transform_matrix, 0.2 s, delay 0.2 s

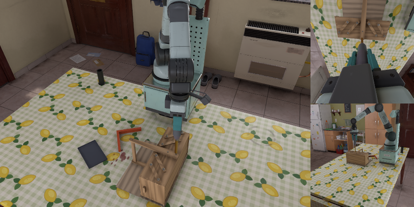R 403 177 1107, 0 0 -100, -96 -26 0, 32. Camera 1009 379 1735, -69 -33 -64, -42 91 -2
matrix: 0.264 -0.965 -0.005 0.403 -0.965 -0.264 0.001 0.177 -0.002 0.004 -1.000 1.107; gripper: 0.032

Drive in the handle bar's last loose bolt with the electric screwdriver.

matrix: 0.264 -0.964 -0.004 0.403 -0.964 -0.264 0.003 0.178 -0.004 0.004 -1.000 1.105; gripper: 0.018
